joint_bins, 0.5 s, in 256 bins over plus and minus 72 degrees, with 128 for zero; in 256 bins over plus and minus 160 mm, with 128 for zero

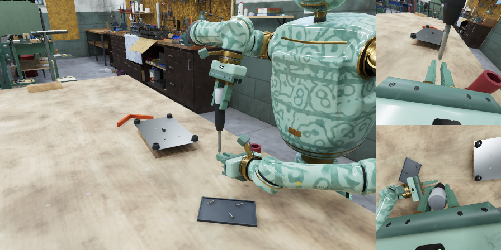R joints 113 13 -88 99 123 -112 122, 502 2 999, 26 0 -96, 0 -100 0, 31. L joints 51 36 -59 88 143 -56 108, 500 24 832, 0 -98 -21, -100 1 -3, 12. Torso joints 240. Base. Camera 958 655 1251, -44 -82 -37, -88 48 -2

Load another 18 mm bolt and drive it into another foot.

130 145 131 139 133 124 124 1 138 134 130 132 104 112 97 29 126 128 128 128
